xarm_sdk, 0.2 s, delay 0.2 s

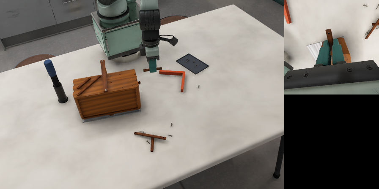R 428 -10 202, 0 0 -100, 95 -30 0, 11. Camera 1240 -337 920, -67 22 -70, 39 92 -8
arm.set_servo_cartesian([427.7, -9.5, 201.6, 179.9, 0.2, 72.4])
arm.set_gripper_position(97)

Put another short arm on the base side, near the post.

arm.set_servo_cartesian([421.4, -102.0, 211.7, 179.9, 0.7, 50.3])
arm.set_gripper_position(0)
